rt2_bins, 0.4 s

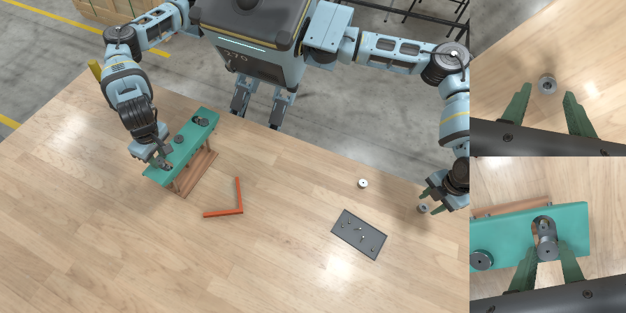R 613 -56 188, -1 0 -100, 100 -1 -1, 30. L 307 732 51, 0 0 -100, 71 71 0, 46. Base. Camera 904 369 901, -47 -27 -84, -46 89 -2

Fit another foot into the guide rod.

0 128 128 128 129 128 128 221 128 128 126 128 128 128 149 128 128 128
